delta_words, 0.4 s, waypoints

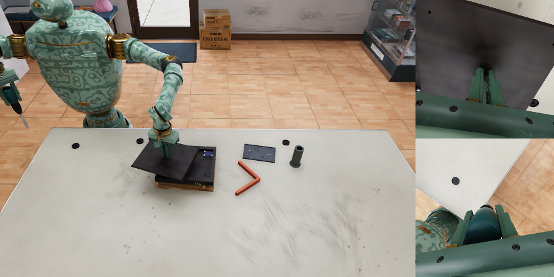R -800 709 1001, 18 97 -17, -69 0 -73, 37. L -171 867 848, 0 100 0, -94 -1 34, 7. Base. Camera 991, 0 68 74, 100 0 0

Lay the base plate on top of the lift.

R right 1 up 1 cw 1 close 37 L right 75 away 15 ccw 14 close 7 B500500500
